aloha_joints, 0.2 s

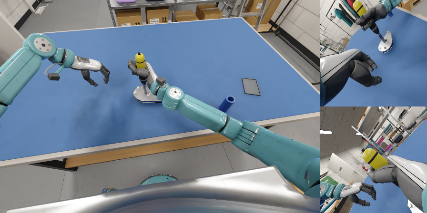R joints 39 18 -55 94 135 15 -10, 565 69 949, 24 97 9, 97 -24 0, 0, tips 36 65 102, 20 36 70, 5 36 69. L joints 67 36 -51 73 86 -72 -47, 590 201 863, 0 -1 -100, -35 94 -1, 30, tips 15 -25 125, 21 -69 125, 4 -70 125. Torso joints 256. Base. Head -8 58. Camera 156 -10 1296, 52 -7 -85, -14 -99 0
[1.172, 0.634, -0.887, 1.271, 1.505, -1.251, -0.814, 0.31, 0.015, -0.025, 0.125, 0.021, -0.069, 0.125, 0.004, -0.070, 0.125, 0.687, 0.308, -0.964, 1.645, 2.358, 0.267, -0.166, 0.00, 0.036, 0.065, 0.102, 0.020, 0.036, 0.070, 0.005, 0.036, 0.069, 0.256, 0.000, 0.000, 0.000, -0.141, 1.013]

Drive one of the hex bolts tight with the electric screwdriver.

[1.174, 0.633, -0.887, 1.269, 1.505, -1.252, -0.814, 0.31, 0.015, -0.024, 0.125, 0.021, -0.069, 0.125, 0.004, -0.070, 0.125, 0.667, 0.298, -0.944, 1.636, 2.338, 0.249, -0.157, 0.00, 0.034, 0.073, 0.097, 0.023, 0.046, 0.053, 0.006, 0.046, 0.057, 0.256, 0.000, 0.000, 0.000, -0.140, 1.013]
